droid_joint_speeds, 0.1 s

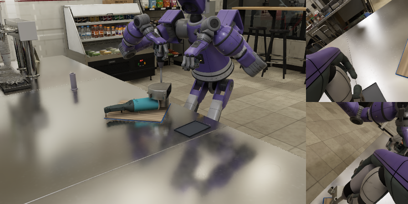R joints 88 37 -36 126 96 -92 -9, 372 -49 269, -3 4 -100, 2 100 4, 29, tips 15 22 124, 24 66 125, 7 67 126, -10 43 55. L joints 77 47 -21 120 56 -102 30, 510 230 258, 0 -1 -100, -98 18 0, 7, tips 17 -31 107, 18 -63 108, 6 -43 74, -10 -40 66. Torso joints 389. Base. Camera 1578 892 572, -72 -60 -34, -63 77 -2

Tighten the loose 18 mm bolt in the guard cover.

[0.00, 0.00, 0.00, 0.00, 0.00, 0.00, 0.00, 0.85, 0.000, 0.000, 0.000, 0.000, 0.000, 0.000, 0.000, 0.000, 0.000, 0.000, 0.000, 0.000, 0.00, 0.00, 0.00, 0.00, 0.00, 0.00, 0.00, 0.93, 0.000, 0.000, 0.000, 0.000, 0.000, 0.000, 0.000, 0.000, 0.000, 0.000, 0.000, 0.000, 0.000, 0.000, 0.000, 0.00]
